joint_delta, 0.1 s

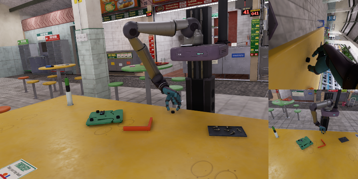R joints 45 88 -15 118 -97 -65 -92, 240 -49 27, 69 22 -70, -30 95 0, 21, tips 15 22 124, 16 72 125, 6 43 74, -9 40 66, -21 39 59. Torso joints 819. Base. Camera 1306 466 421, -79 -58 -22, -57 81 -8

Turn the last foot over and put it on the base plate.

R534533500471479468455501t500500500i500500500m499500500r500500500l500500500 B500500500
